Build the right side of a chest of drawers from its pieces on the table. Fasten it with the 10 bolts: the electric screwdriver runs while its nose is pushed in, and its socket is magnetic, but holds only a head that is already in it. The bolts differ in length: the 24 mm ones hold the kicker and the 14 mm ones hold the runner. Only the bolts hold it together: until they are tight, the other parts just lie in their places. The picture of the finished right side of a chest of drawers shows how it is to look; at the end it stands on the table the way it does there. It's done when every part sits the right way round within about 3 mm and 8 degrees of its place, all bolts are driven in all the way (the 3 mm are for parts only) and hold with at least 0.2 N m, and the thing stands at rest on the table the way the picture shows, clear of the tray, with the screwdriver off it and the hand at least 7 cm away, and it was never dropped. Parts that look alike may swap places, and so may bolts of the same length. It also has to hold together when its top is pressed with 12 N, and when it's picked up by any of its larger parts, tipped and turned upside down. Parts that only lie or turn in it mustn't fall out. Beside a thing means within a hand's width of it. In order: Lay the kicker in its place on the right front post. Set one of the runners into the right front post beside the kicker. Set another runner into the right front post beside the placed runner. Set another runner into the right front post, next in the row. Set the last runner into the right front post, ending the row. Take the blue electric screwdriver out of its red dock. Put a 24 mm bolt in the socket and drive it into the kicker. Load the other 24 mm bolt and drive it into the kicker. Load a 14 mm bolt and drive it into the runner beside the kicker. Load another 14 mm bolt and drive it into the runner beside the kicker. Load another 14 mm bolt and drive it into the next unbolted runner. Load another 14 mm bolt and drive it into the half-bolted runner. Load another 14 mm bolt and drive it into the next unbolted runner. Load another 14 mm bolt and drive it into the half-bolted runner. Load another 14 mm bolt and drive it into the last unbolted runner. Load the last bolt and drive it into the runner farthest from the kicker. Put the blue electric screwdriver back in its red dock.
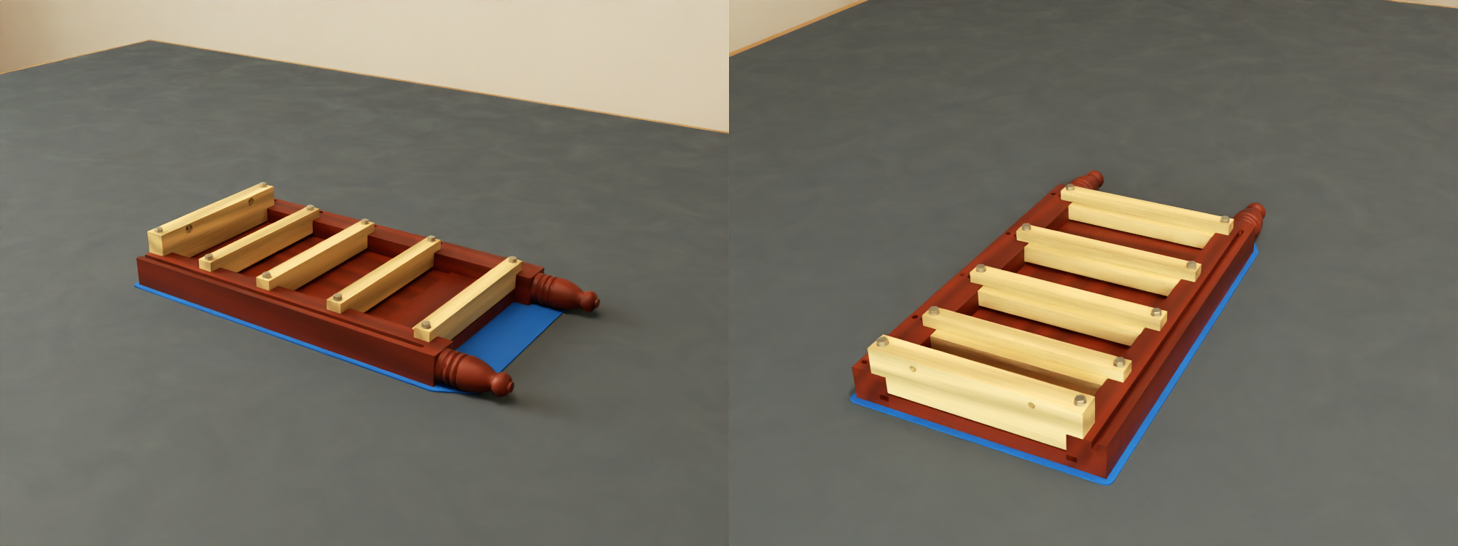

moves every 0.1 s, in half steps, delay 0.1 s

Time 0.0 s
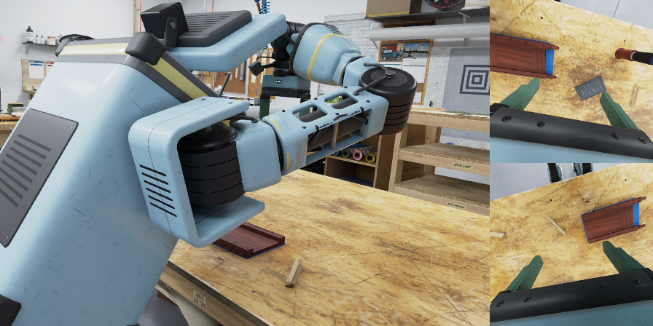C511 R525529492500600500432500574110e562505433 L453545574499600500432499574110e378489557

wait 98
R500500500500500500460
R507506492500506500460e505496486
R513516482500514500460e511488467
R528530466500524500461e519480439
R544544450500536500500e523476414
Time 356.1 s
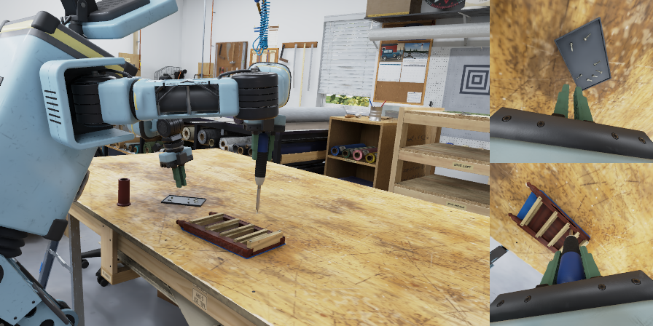C511 R518557539500600500598500522032e507508463 L450596605514599504560488579010e373537638

R521520473 L476526521489458525500
R518518479 L476532524494474516500
R515516483 L479540524498488509500
R511508488 L484534521
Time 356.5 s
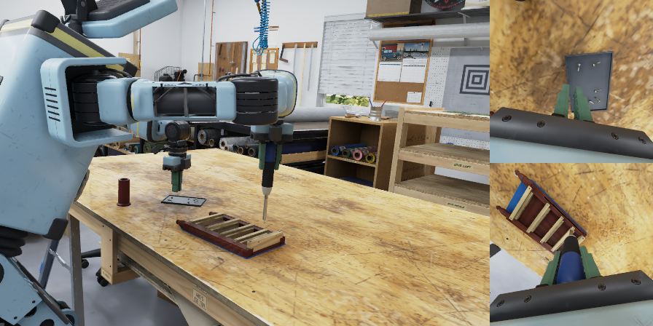C511 R522561534500600500598500522032e506510459 L445604611500600500542500591010e373540637

R507506492 L489522512
L495510506
hold
hold
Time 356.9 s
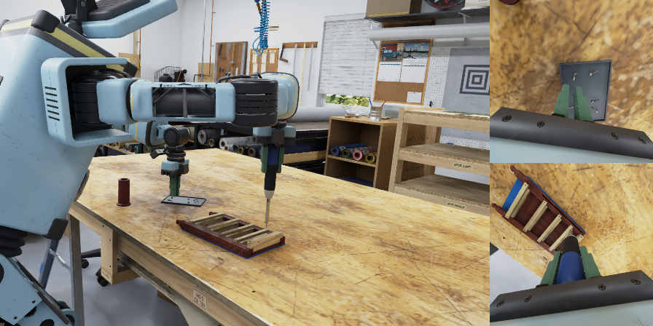C511 R523562533500600499598500522032e506511458 L443607612500600500542500591010e371541637

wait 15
L499500502500498500500
L497504503500494500500
L495506503500492500500
L495506503500492500500
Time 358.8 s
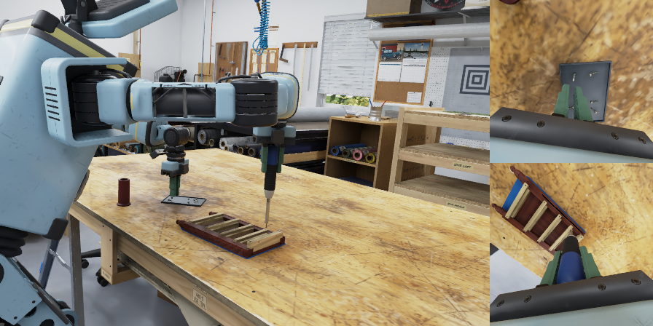C511 R523562533500600499598500522032e506511458 L443607613500600500539500592010e370541637

L495506503500490500500
L495508503500490500500
L495508503500492500500
L493508505500492500500
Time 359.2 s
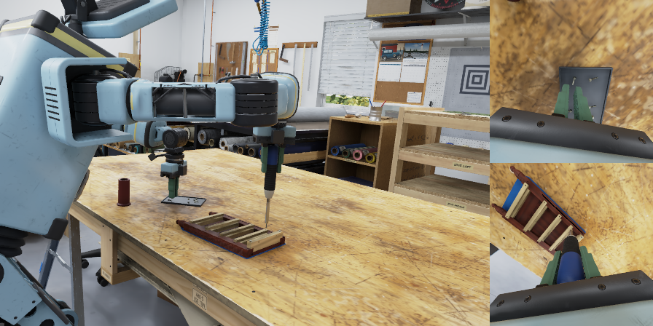C511 R523562533500600499598500522032e506511458 L442609613499600500533500594010e369542637

L495508503501492498500
L496508502
L497510500500498500500
L498510499
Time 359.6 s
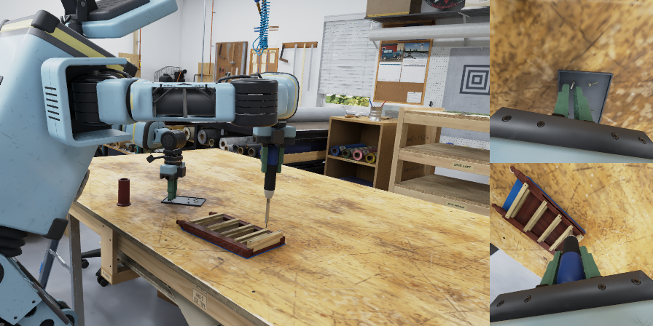C511 R523562533500600499598500522032e506511458 L441611614500600501529499596010e368543637

L500510500
L500508500
L500508500
hold
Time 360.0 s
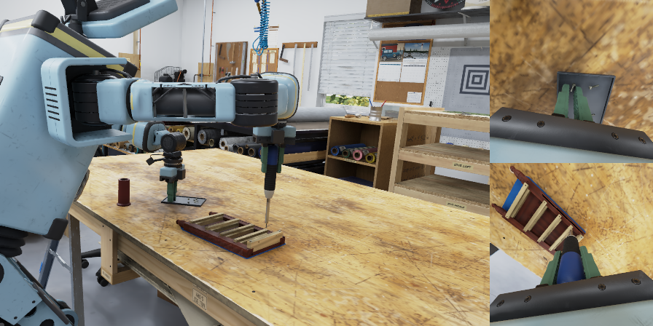C511 R523562533500600499598500522032e506511458 L441612614500600501528499596010e368544637

L500500500
hold
hold
hold
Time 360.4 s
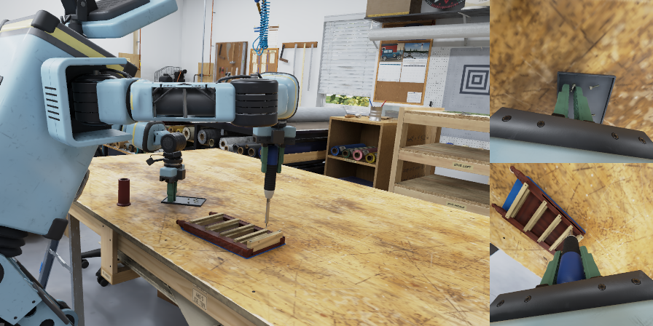C511 R523562533500600499598500522032e506511458 L441612614500600501528499596010e368544637

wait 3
L500500500500500500497
hold
L499500502500500500497
hold
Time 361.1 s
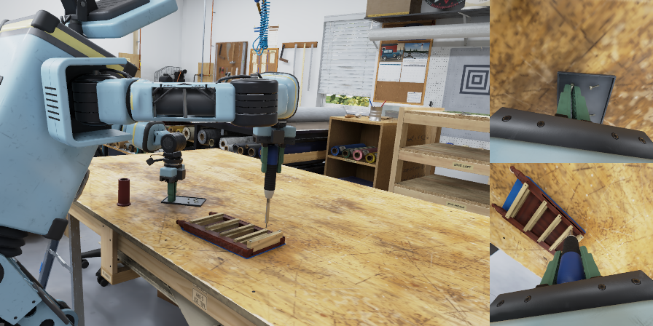C511 R523562533500600499598500522032e506511458 L441612614500600501528499596002e368544637

L500500500
hold
L500500500500500500497
hold
hold
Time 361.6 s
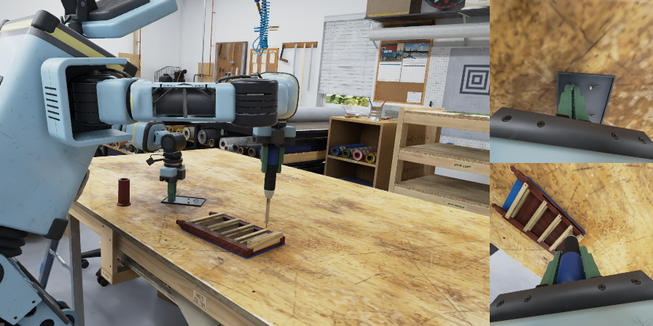C511 R523562533500600499598500522032e506511458 L441612614500600501528500596002e368544637

L500500500500500500505
hold
hold
hold
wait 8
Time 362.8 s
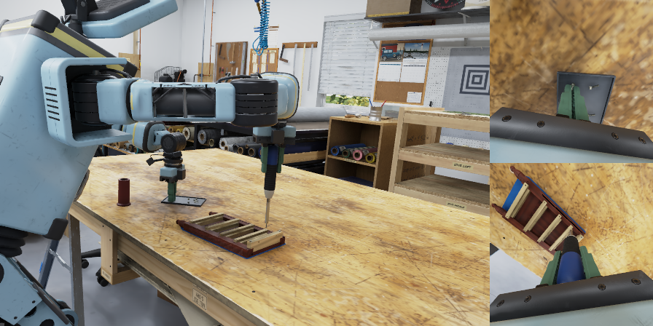C511 R523562533500600499598500522032e506511458 L441612614500600501528500596002e368544637

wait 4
R499500504
R499506510
R501510511
R500508506
R499508502
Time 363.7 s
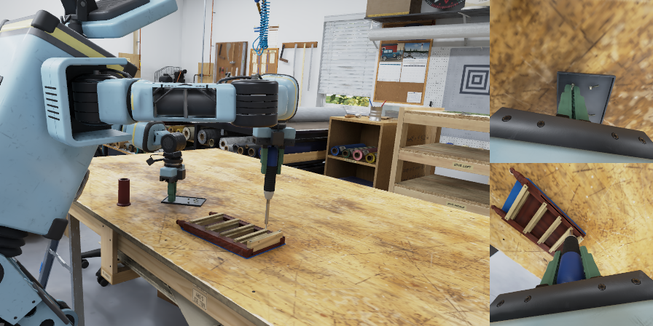C511 R523564534500600499598501522032e506511460 L441612614500600501528500596002e368544637

R500508500
R500508500
R500508500
R498510499
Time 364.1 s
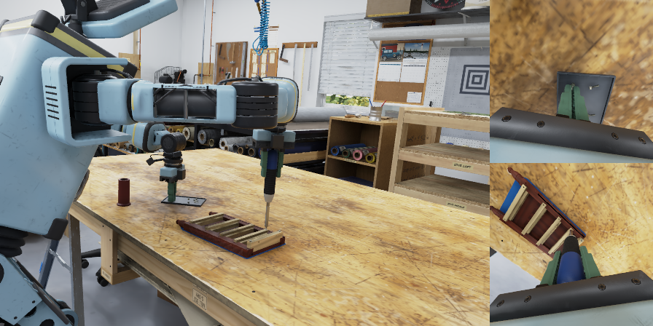C511 R523566535500600499598500522032e506512460 L441612614500600501528500596002e368544637

R498510499
R500512500
hold
hold
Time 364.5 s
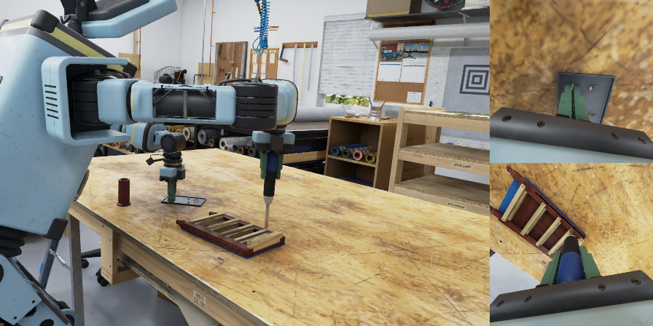C511 R523567534500600499598500522032e506513460 L441612614500600501528500596002e368544637

R501508498
hold
hold
R500508500
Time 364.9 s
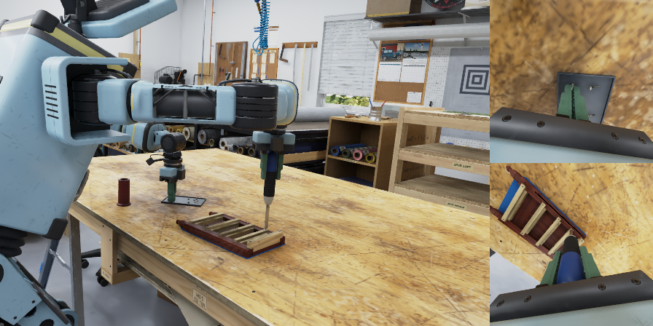C511 R523567534500600500598501522032e506513459 L441612614500600501528500596002e368544637

hold
R499508502
hold
hold
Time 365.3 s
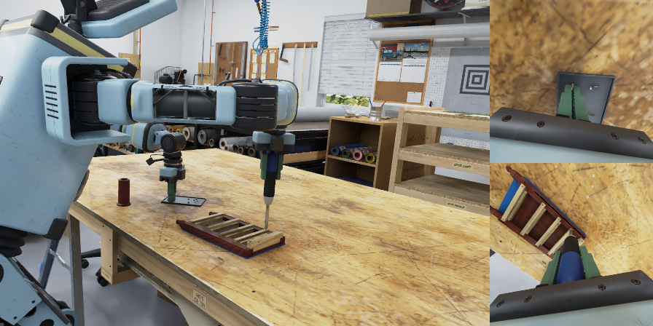C511 R523567535500600499598500522032e506513460 L441612614500600501528500596002e368544637

R498508499
R500508497
hold
R501508498
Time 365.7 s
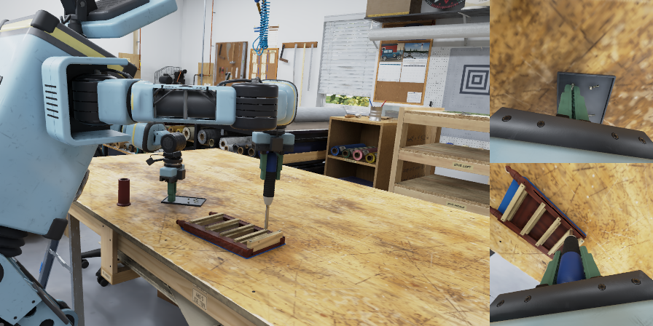C511 R523568534500600500598500522032e506513459 L441612614500600501528500596002e368544637

R501510498
hold
R500508500
hold
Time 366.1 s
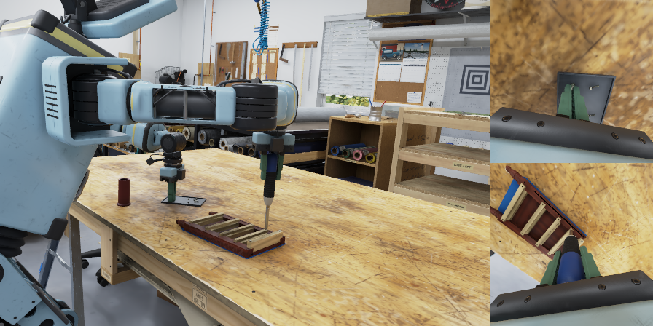C511 R523568534500600500598500522032e506513459 L441612614500600501528500596002e368544637

R500508500
hold
hold
hold
